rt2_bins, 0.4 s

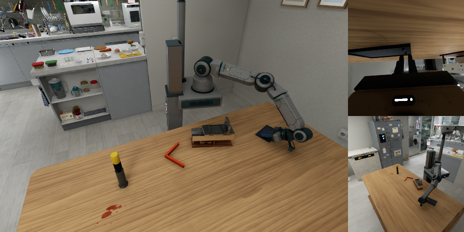R 390 -350 27, -40 71 -57, -87 -50 -1, 11. Base. Camera -274 -1138 811, 9 80 -59, 99 -12 -2

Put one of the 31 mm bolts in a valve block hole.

0 128 131 125 128 128 135 229 128 128 128
